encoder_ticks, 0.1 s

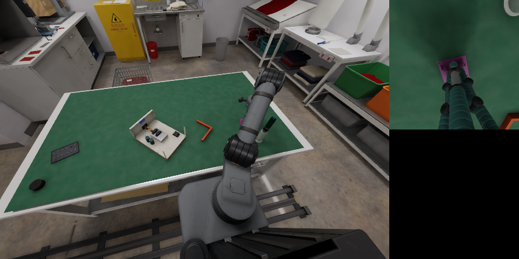R joints 26 14 51 83 -14 54 36, 535 -352 23, 0 0 -100, -100 1 0, 10. Torso joints 681. Base. Camera 12 153 747, 58 -13 -80, -22 -98 0
2344,2212,2627,2987,1884,2665,2453,10,681,0,0,2048

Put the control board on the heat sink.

2344,2212,2625,2988,1884,2667,2452,7,681,0,0,2048
